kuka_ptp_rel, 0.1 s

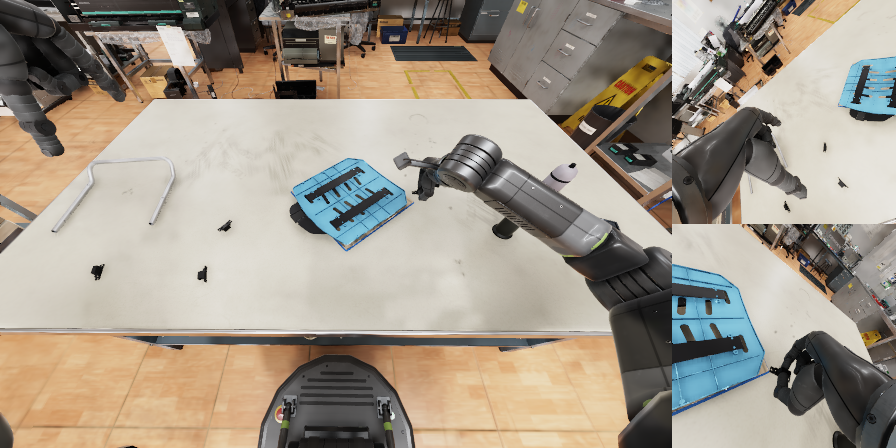R joints 69 45 -58 110 36 -87 62, 570 -215 826, 7 -1 -100, 98 -17 7, 0, tips 18 35 106, 19 54 108, 7 44 66, -10 41 60, -22 40 54. L joints 106 61 -42 115 86 -115 47, 416 303 1112, 0 0 -100, -100 0 0, 72, tips 15 12 123, 15 -105 124, 6 -44 75, -10 -40 66, -21 -39 59. Torso joints 180. Base. Camera 156 1 1252, 59 1 -81, 1 -100 0

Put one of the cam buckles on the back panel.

R: PTP_REL {A1 0.78, A2 -4.74, A3 -0.77, A4 -2.44, A5 -2.85, A6 -6.10, A7 5.51}
R: GRIP(0.6)
